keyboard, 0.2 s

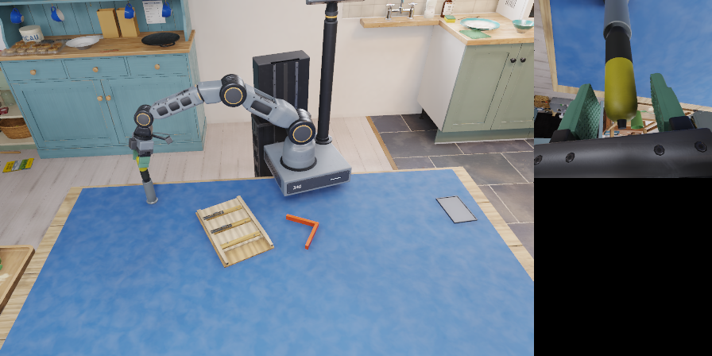R -519 873 1260, -26 95 -16, 55 1 -83, 56. Base. Camera 1085, -2 61 79, 100 3 0

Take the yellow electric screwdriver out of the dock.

> f12 s1
